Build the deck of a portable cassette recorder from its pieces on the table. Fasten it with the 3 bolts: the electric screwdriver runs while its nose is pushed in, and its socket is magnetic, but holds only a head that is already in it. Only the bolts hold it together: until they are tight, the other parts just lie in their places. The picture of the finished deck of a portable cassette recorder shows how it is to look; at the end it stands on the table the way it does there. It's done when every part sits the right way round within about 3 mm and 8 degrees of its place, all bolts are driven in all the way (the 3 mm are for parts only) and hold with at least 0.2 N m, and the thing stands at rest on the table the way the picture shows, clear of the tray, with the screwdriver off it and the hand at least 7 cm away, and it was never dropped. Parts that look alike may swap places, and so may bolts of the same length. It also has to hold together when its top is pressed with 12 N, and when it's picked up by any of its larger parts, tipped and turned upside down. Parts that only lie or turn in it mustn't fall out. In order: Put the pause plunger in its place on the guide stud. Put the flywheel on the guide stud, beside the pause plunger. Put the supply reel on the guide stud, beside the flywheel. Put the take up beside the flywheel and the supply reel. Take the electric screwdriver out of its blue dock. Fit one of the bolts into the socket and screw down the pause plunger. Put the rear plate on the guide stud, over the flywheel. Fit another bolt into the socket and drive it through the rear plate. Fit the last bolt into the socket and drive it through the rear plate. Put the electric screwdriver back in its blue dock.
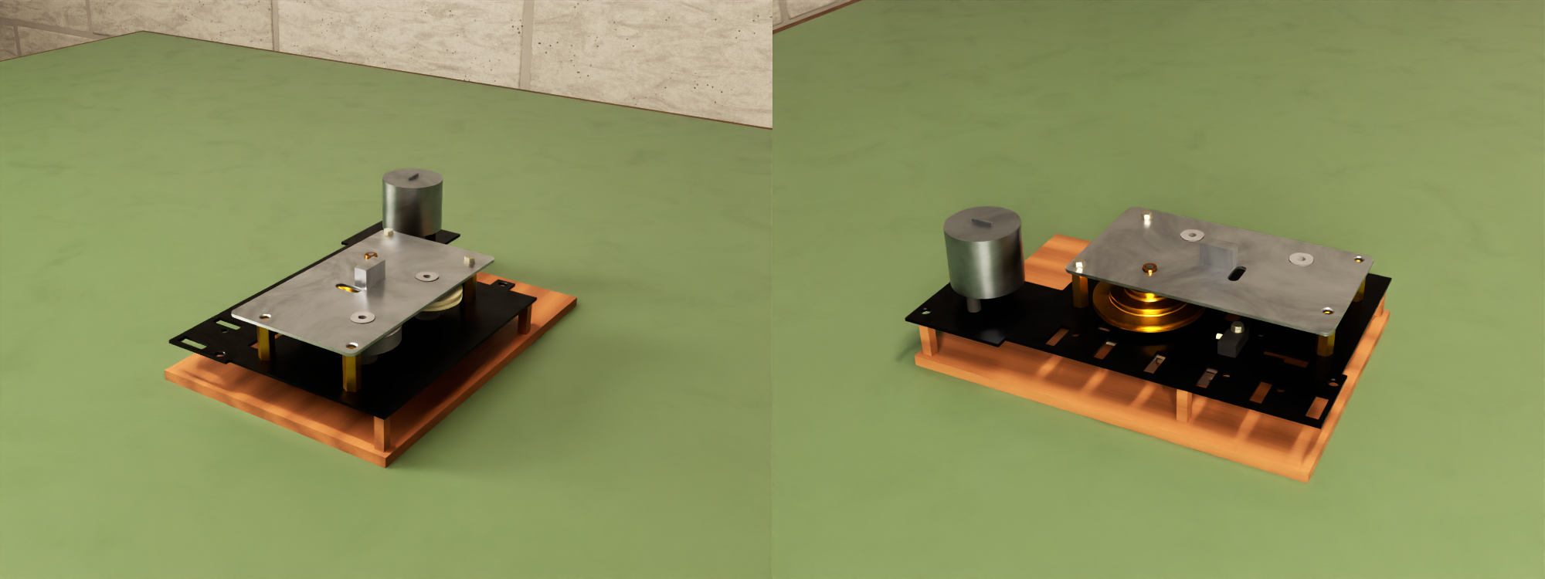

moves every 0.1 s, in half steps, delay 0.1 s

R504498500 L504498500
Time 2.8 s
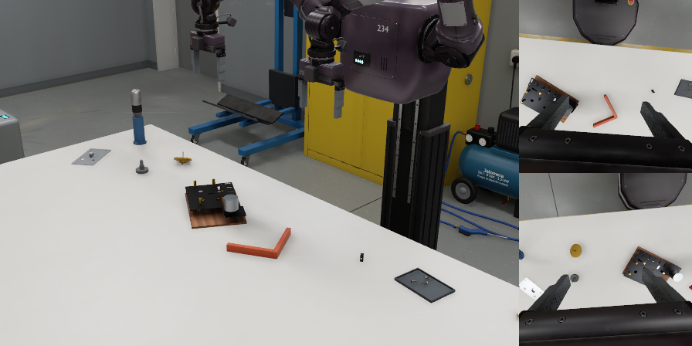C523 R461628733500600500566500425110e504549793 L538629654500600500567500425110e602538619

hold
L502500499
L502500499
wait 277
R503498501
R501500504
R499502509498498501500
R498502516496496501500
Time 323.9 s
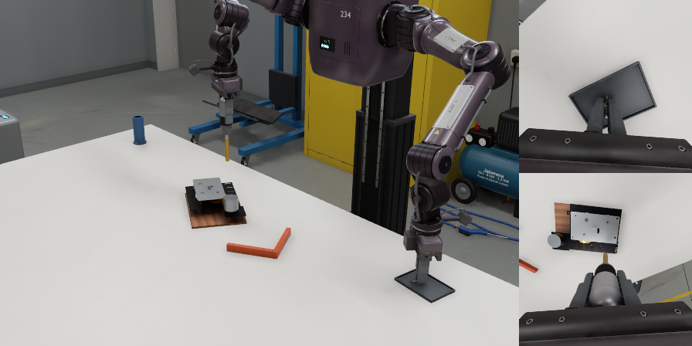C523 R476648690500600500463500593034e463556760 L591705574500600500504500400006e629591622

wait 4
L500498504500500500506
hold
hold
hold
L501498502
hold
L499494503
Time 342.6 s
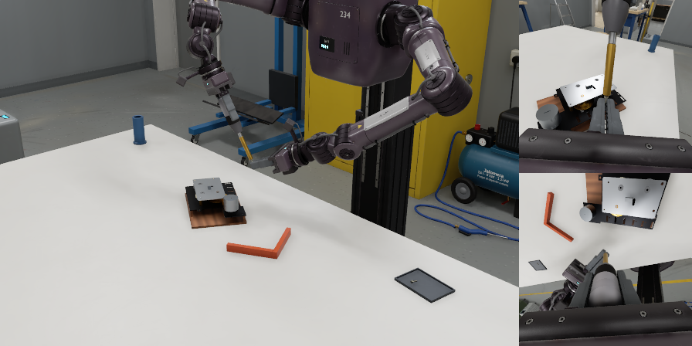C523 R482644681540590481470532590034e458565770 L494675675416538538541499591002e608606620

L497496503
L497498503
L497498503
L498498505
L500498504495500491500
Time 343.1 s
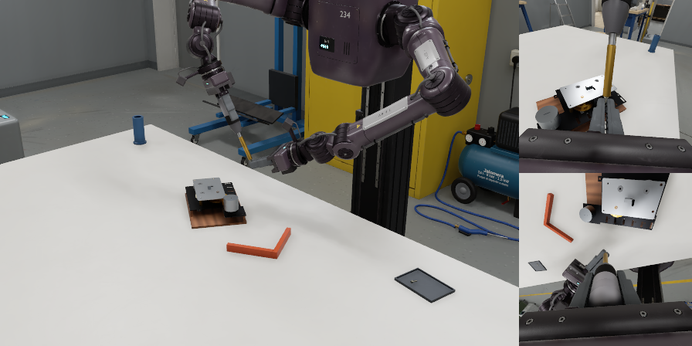C523 R481644682539590482470531590034e458565769 L493675676416538538541499591002e608606620

L501498502491500482500
L503496501489500476500
R504498500499502496500 L505494502489500476500
R503498501508520493500 L503494503494500485500
R503498501517542489500
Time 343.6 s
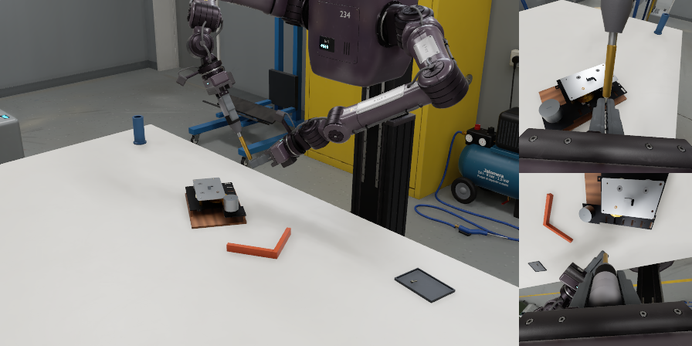C523 R481644682539590482476529593034e458566769 L494675675424556534541500591002e605600619

R504498500522552490500 L499496503
R504498500522552490500
R503498501521552488500
R503498501523554487500
R502498499524552489500
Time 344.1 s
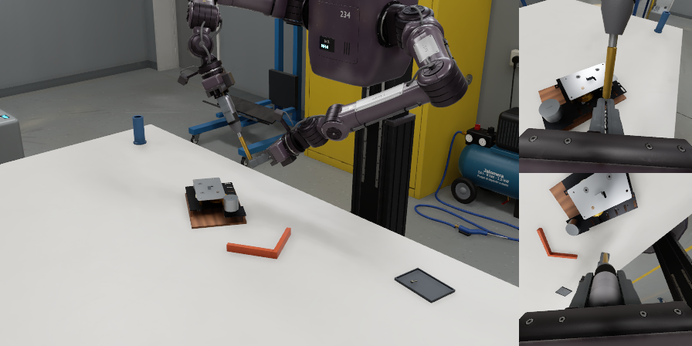C523 R481644681539590482527507596034e457570769 L494674676425556535541499591002e605600619

R502498499524552489500
R502498499521552488500e499508496 L501496502
R503498501521552488500
R503498503524554489500 L501496504
R503498503522550490500
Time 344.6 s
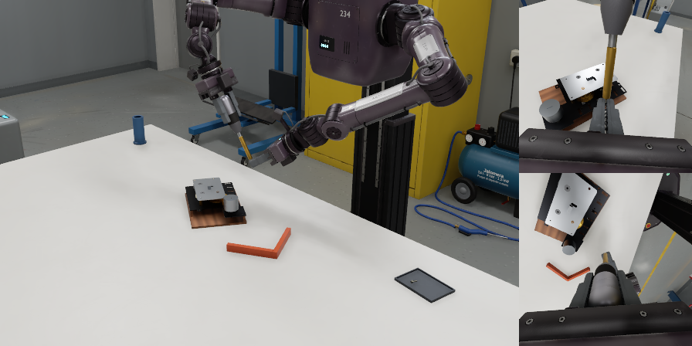C523 R481644681540590482570483569034e457572769 L494674676425556534541499591001e605599619

R503498501512532493500
L500500500
hold
hold
R503498501499500498500
hold
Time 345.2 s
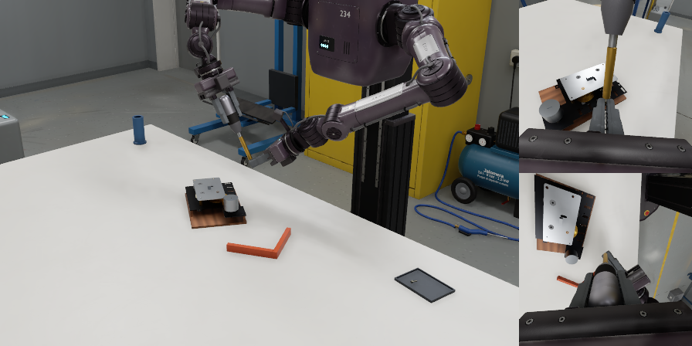C523 R481644681540590482578477558034e457573769 L494674675424556535541499591002e605600619

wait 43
L501500502500500500514
L501500502500500500510
hold
hold
hold
hold
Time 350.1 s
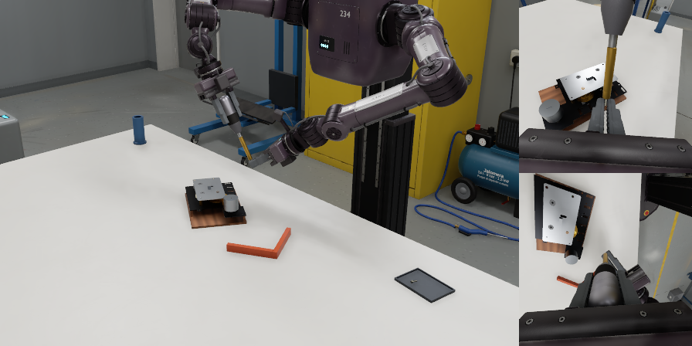C523 R481644681540590482578476558034e457574769 L494674675425556535541499591012e605600619

R500496504 L506498500
R500494504 L512496498
R499490503 L521492494
R497486503499496503500 L532490488
R497486503496488506500 L545482477
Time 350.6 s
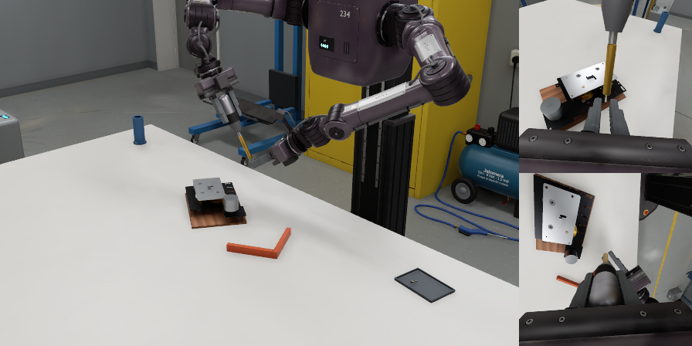C523 R480643681540590482578477558034e457573769 L497673674425556535541499591012e610598619

R496488501489478511500 L554474467
R497494497485466516500 L558470456499500498497
R498498494481454522500 L558472446500498494500
R499500492478446528500e508476486 L560482438504496488506
R497502493479442529500 L561496436505492481500
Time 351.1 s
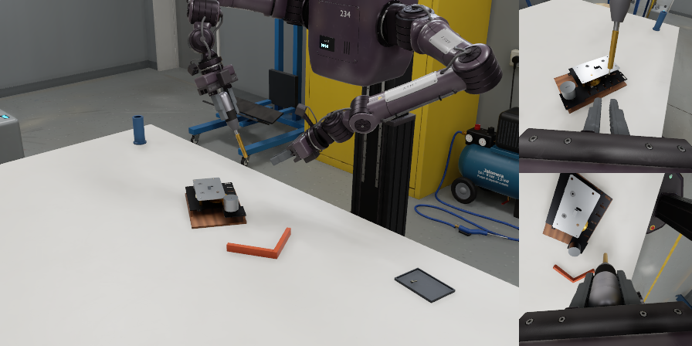C523 R479642680530594481553500585034e458568768 L513667660427559534539497592011e631591622

R496500491481438529500 L562508433505488474500
R497502493484438530500 L563516431506484470500
R497502493484438530500 L563522429505482468500
R499502492485438529500e511476483 L563526431504480466500
R497500493490438530500 L563526431504480466500
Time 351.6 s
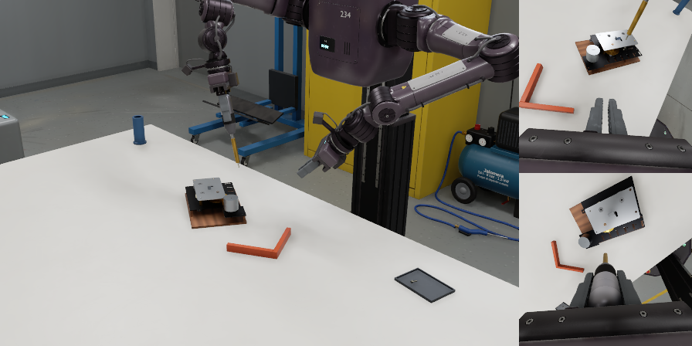C523 R479643677516597480499520598034e460562764 L529671642439574528524484596008e641587627

R497500493492438531500 L563522431503480469500e503490501
R497500493492436531500 L564522433501478470500
R497500493494436530500 L565520430501478470500
R495504493498438529500 L567520429499478470500
R497506493500440528500 L564520426497476469500
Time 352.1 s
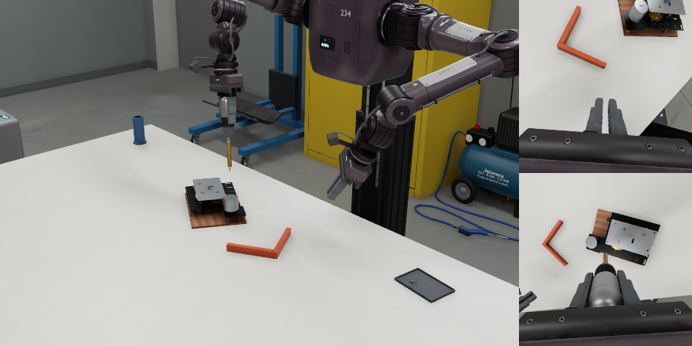C523 R478644674500598479438516577034e463556759 L547677622458589519499478598008e643586628

R499512492499448526500 L564522426497476469500
R500526494502458521500 L564518426497476471500
R500534496501472515500 L565518430496476472500
R501536497500486506500 L565520430494476472500e476494488
R500528500501494502500 L566520432492476473500
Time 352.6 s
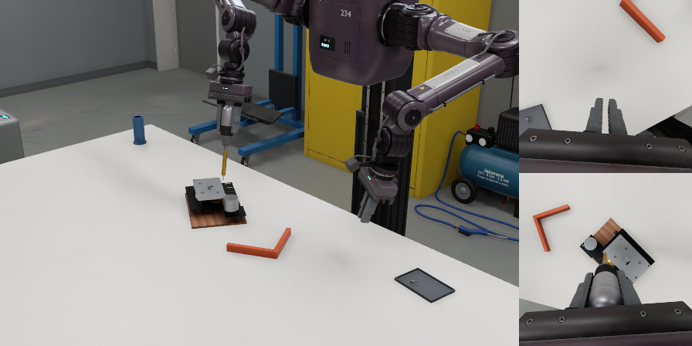C523 R477651671489597478411501546034e465556753 L565683601480598510471485594008e639585626

R499514503 L567520434491476476500
L566528436492478479500
R501496504498500501500 L559532437494484483500
L553536441494490490500
L543536449496496495500e472506487
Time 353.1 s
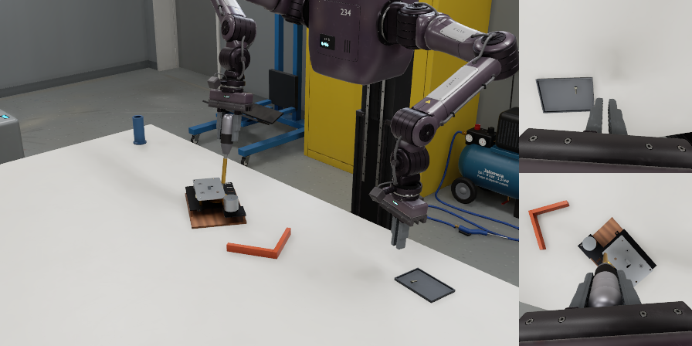C523 R477655671489597478411500545034e464557752 L582691582499600501451498587008e634587623

L533530464
L520518475
L514510491
hold
hold
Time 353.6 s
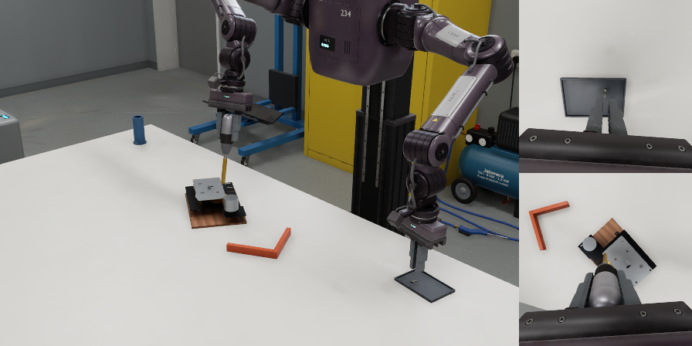C523 R477655671489597478411500545034e465557752 L589698574500600500451500587008e631588622

hold
hold
hold
hold
hold
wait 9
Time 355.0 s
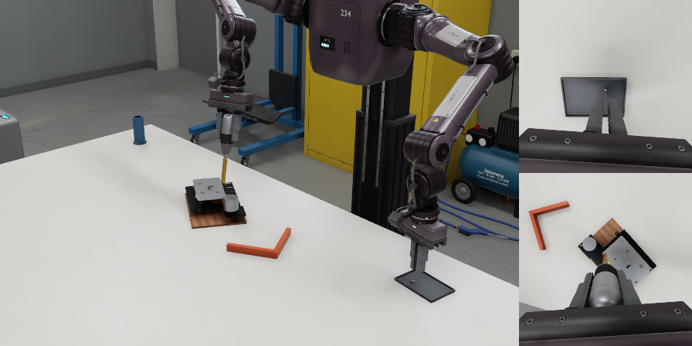C523 R477655671489597478411500545034e465557752 L589698574500600500451500587008e631588622

hold
hold
hold
hold
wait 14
R501498502
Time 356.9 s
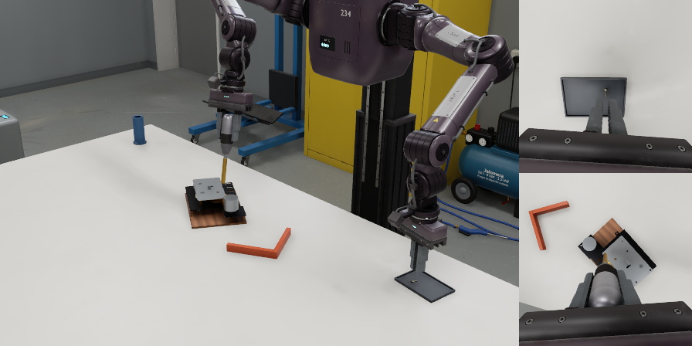C523 R477655671489597478411500545034e465557752 L589698574500600500451500587008e631588622

R503504501
R503514501e506504487
R503520501
R504518500
R503514503 L501496502
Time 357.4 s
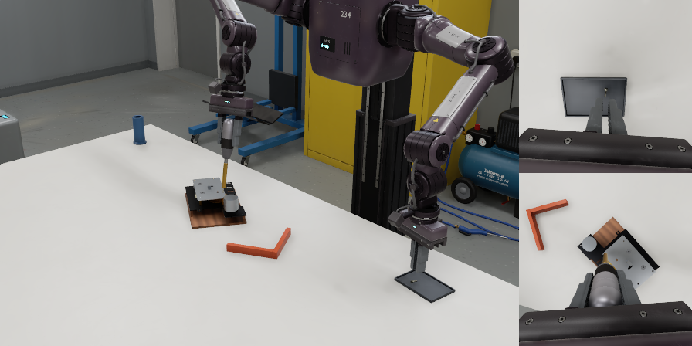C523 R478660670489597478411500545034e465559750 L589698574500600500451500587008e631588622

R502512506
R501508504
R500504504
hold
hold
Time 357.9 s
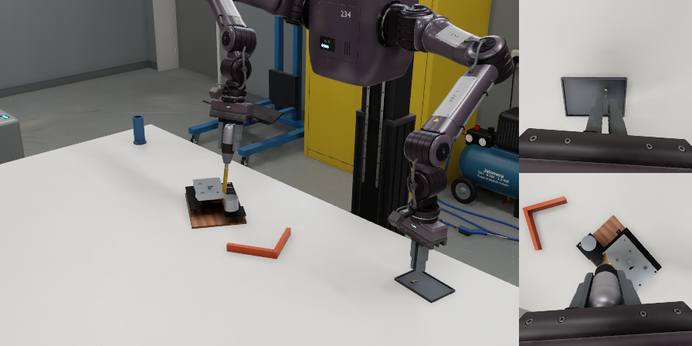C523 R478662671489597478411500545034e465560750 L589698574500600500451500587008e631588622

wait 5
R501498502
R501500502
hold
R501498504
hold
hold
R497496499507500497500
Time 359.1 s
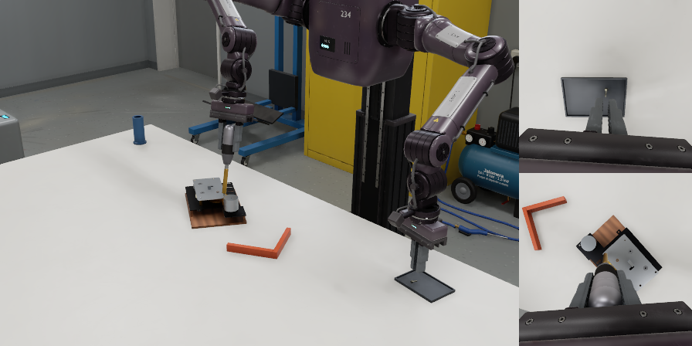C523 R478662671489597478411500545034e465561750 L589698574500600500451500587008e631588622

R494494490514500492500
R491494482518500491500
R491496482518500491500
R490496485517500494500
R492496486515500494500
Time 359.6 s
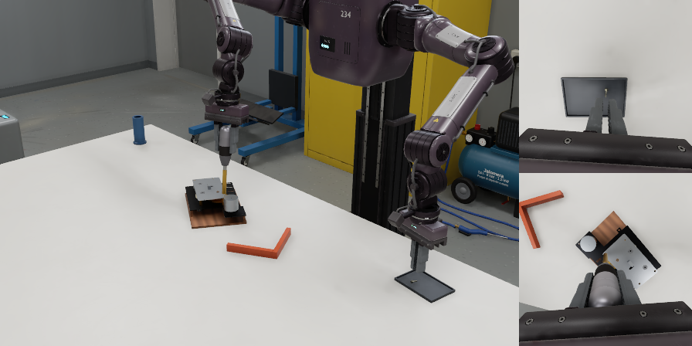C523 R476662666496600492411500545034e470562739 L589698574500600500451500587008e631588622

R493496488510500494500
R495496493505500496500
R497496499502500499500
hold
hold
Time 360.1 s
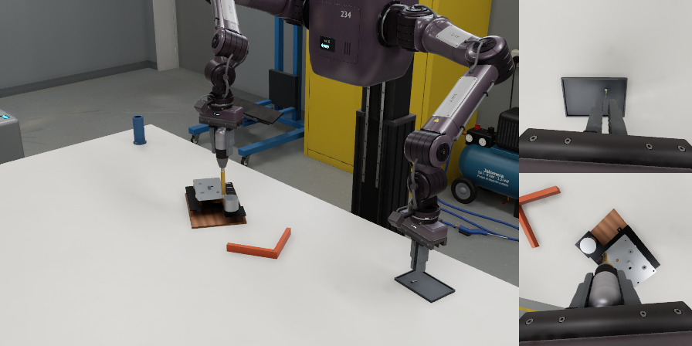C523 R474662663500600499411500545034e473563734 L589698574500600500451500587008e631588622

hold
R501496502
hold
hold
hold
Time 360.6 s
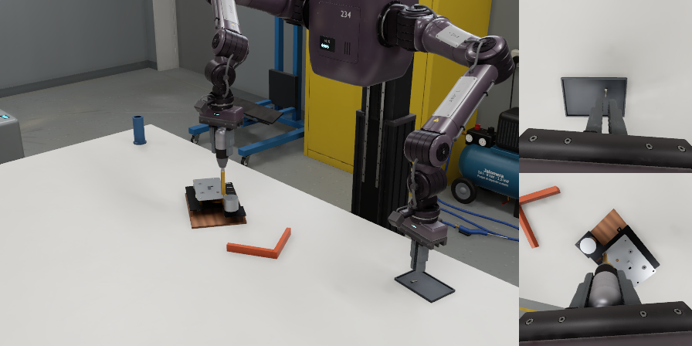C523 R474662663499600499411500545034e473563734 L589698574500600500451500587008e631588622

hold
hold
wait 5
R501498504
R501500504
R501502504
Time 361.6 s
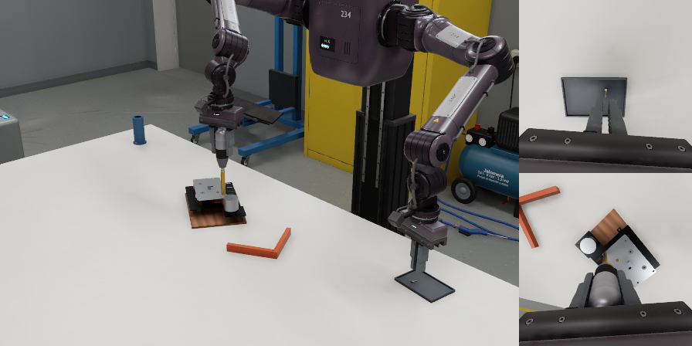C523 R474662663499600499411500545034e473563734 L589698574500600500451500587008e631588622

hold
R499500503
R496498501
R498498501
R502500499
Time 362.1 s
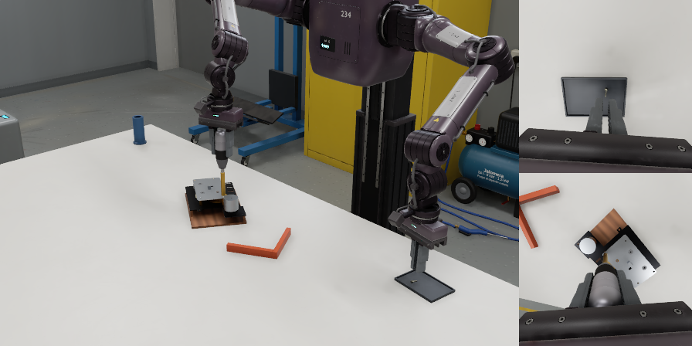C523 R474662663500600500411500545034e473563733 L589698574500600500451500587008e631588622

R505498502
R506498504
R502498506
hold
R498500505499500498500
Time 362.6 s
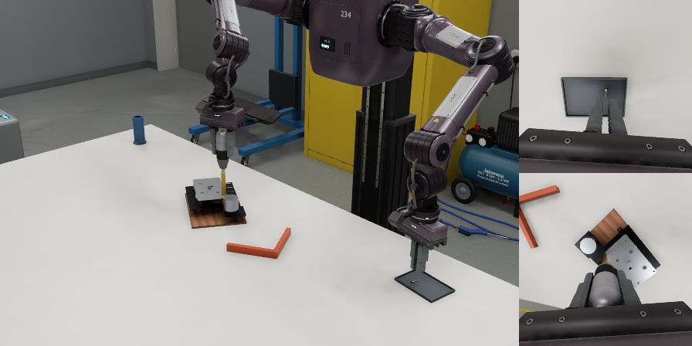C523 R474662663499600499411499545034e473563734 L589698574500600500451500587008e631588622

R497500503
R498498501
R500498500
R502498499
hold
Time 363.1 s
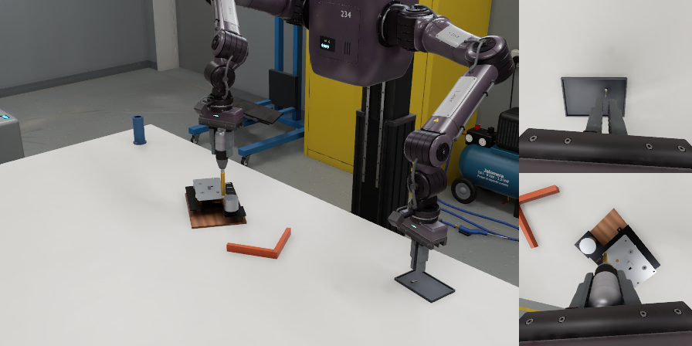C523 R474662663500600500411500545034e474563733 L589698574500600500451500587008e631588622

hold
R500500504
hold
hold
hold
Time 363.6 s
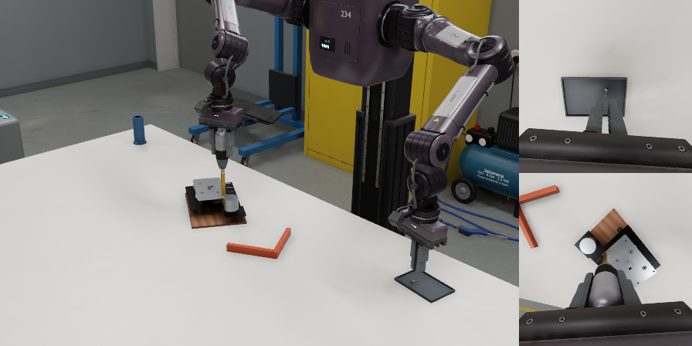C523 R474662663500600500411500545034e473563733 L589698574500600500451500587008e631588622

hold
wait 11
R501504502
R501508502
R501508502
R501508502
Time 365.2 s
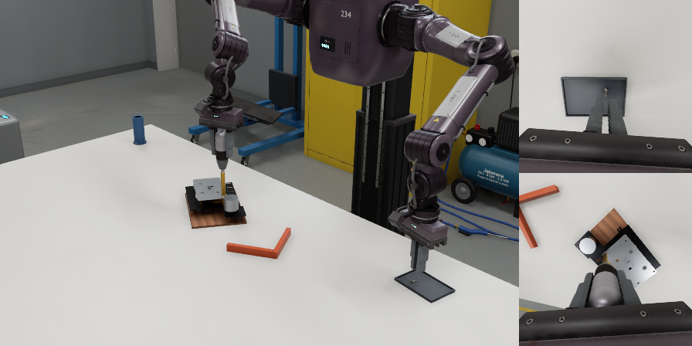C523 R474663663500600500411500545034e473564733 L589698574500600500451500587008e631588622

R501510502
hold
R499508503
R501510502
R501510502
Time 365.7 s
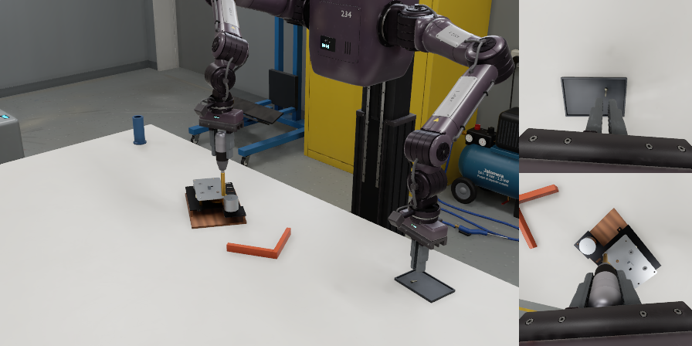C523 R474663663500600500411500545034e473564733 L589698574500600500451500587008e631588622

hold
hold
R501512502
hold
hold
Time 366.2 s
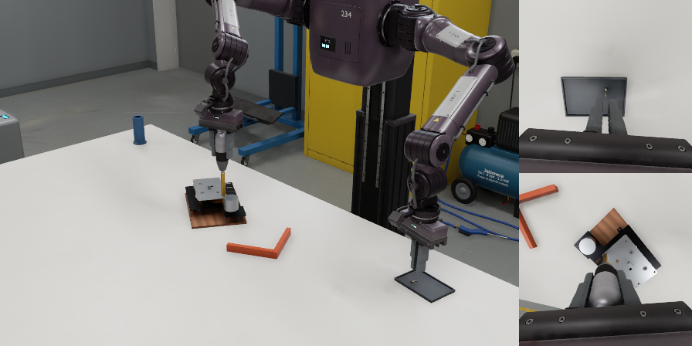C523 R474664663500600500411500545034e474564732 L589698574500600500451500587008e631588622

hold
hold
hold
hold
hold
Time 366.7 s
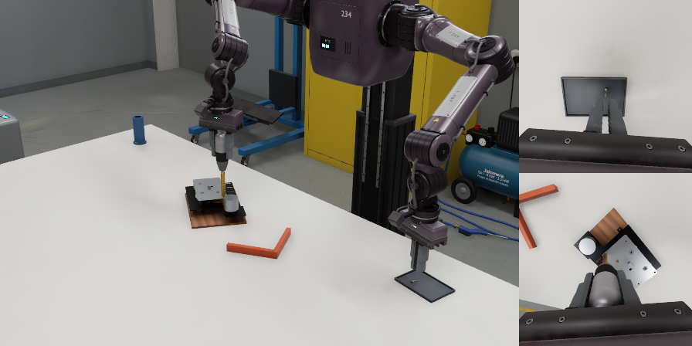C523 R474664663500600500411500545034e474564732 L589698574500600500451500587008e631588622

hold
hold
R501510502
hold
R501510502
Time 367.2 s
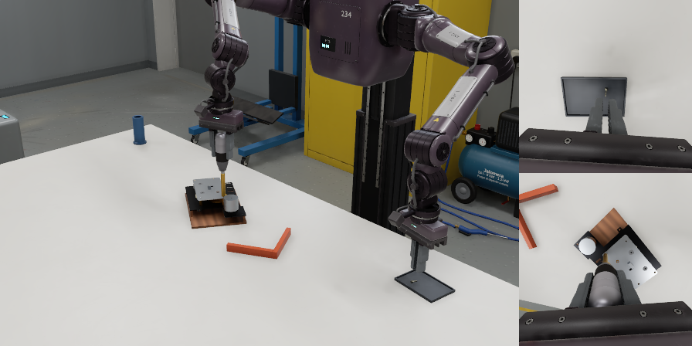C523 R474664663500600500411500545034e474565732 L589698574500600500451500587008e631588622

R501512502
hold
hold
hold
hold
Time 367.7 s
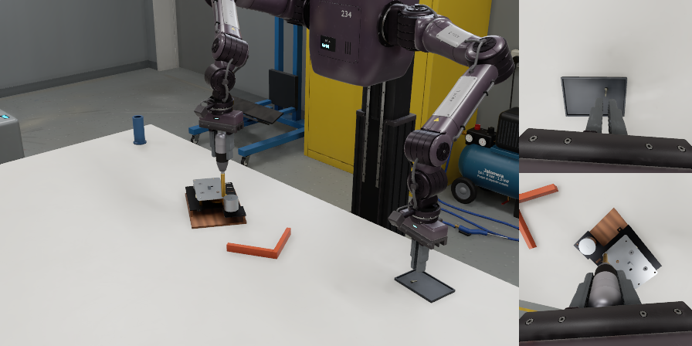C523 R474664663500600500411500545034e474565732 L589698574500600500451500587008e631588622

hold
hold
hold
Re476568509
hold
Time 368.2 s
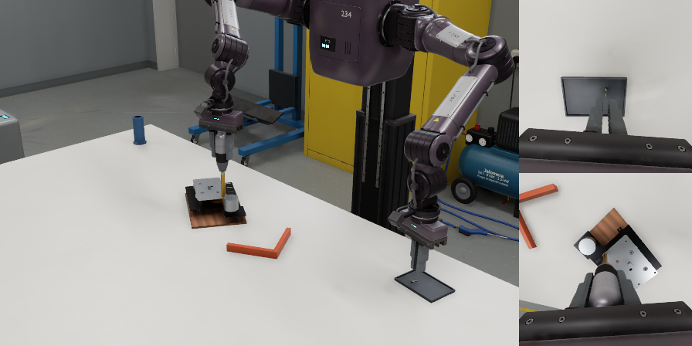C523 R474664663499600501411498545034e472570733 L589698574500600500451500587008e631588622

R497510503
hold
R501512502
R501514502
hold
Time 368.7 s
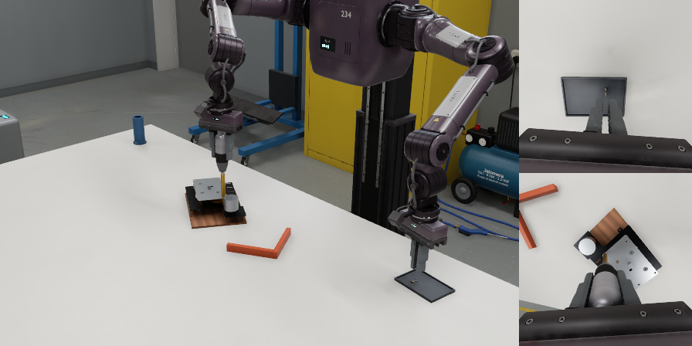C523 R474665663500600500411500545034e471572734 L589698574500600500451500587008e631588622

hold
R499516503
hold
hold
hold
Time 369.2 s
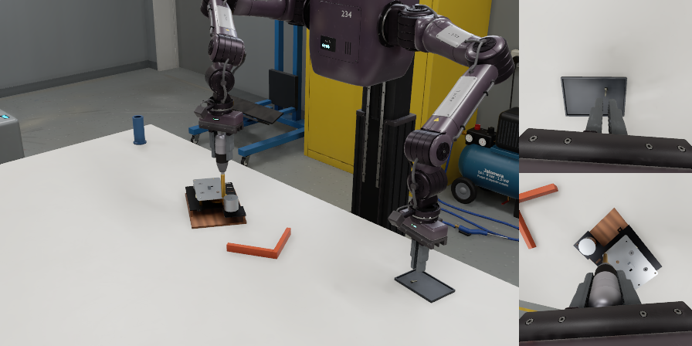C523 R474665663500600500410500544034e471573734 L589698574500600500451500587008e631588622

hold
hold
hold
Re496526500
hold
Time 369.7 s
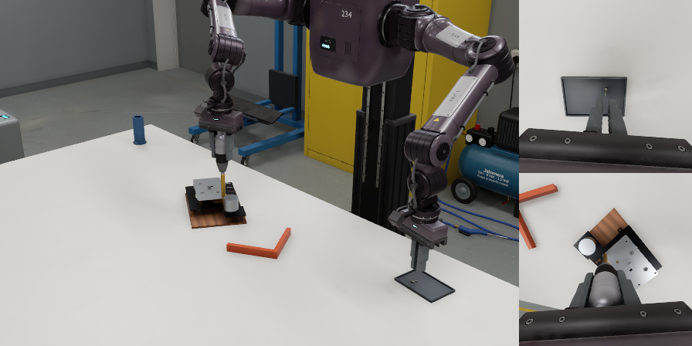C523 R474665663500600500411500545034e470574734 L589698574500600500451500587008e631588622

hold
hold
hold
hold
hold
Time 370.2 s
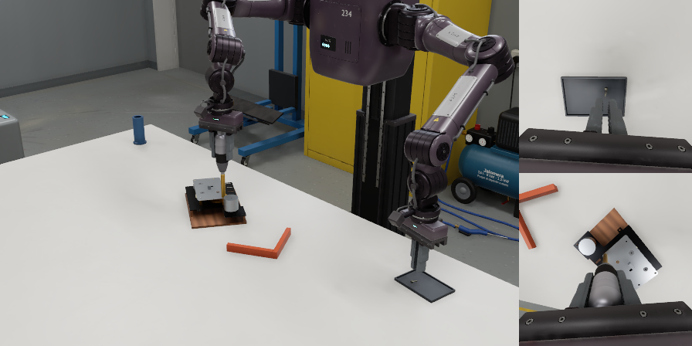C523 R474665663500600500411500545034e470575734 L589698574500600500451500587008e631588622

hold
hold
hold
hold
hold
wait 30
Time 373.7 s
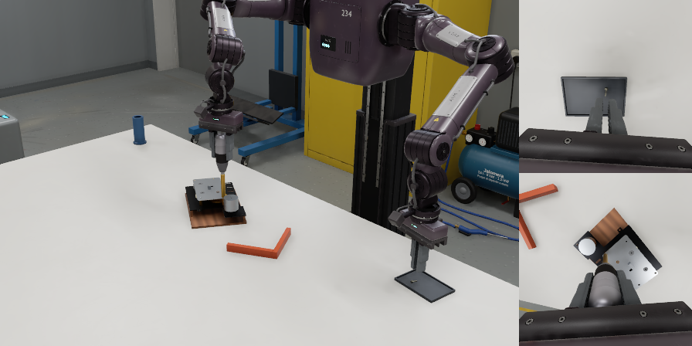C523 R474665663500600500411500545034e470575734 L589698574500600500451500587008e631588622

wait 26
L499500503
R501512502 L499506503
R501510502e505496496 L499512503500498500500
R501504502 L499520503e485506493
R501498502e505488496 L499524503
R501492502 L499522503
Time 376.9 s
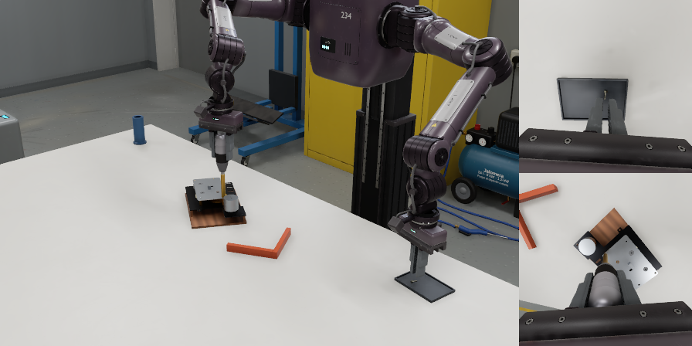C523 R474664663500600500411500545034e470572734 L589702574500600500450500586008e628589621

R501486502e505482496 L504522505
R501474504e508472499 L503516503
R501458504 L501506504
R502452506 L502500506
R503452503e511468496
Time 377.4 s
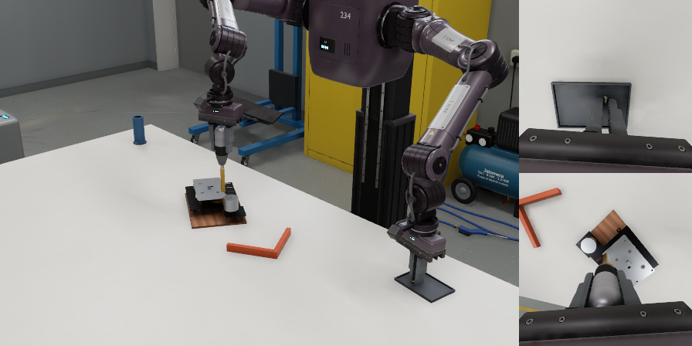C523 R474657663500600499411500545034e471565735 L589706574500600500450500586008e628590621

R501464502
R501476502e512480493
R499488503
hold
hold
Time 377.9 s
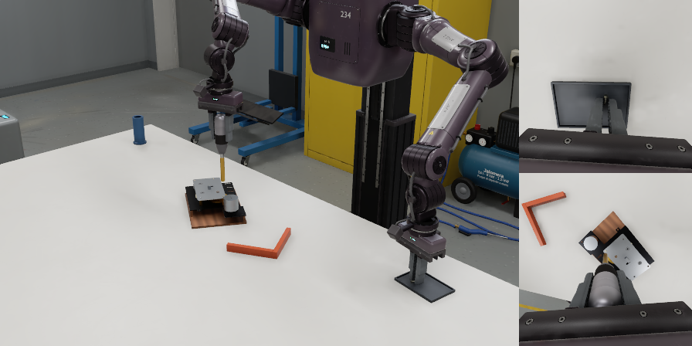C523 R474651663500600499411500545034e473560736 L589706575500600500450500586008e627590621

R501498504 L501500504500500500492
hold
hold
hold
hold
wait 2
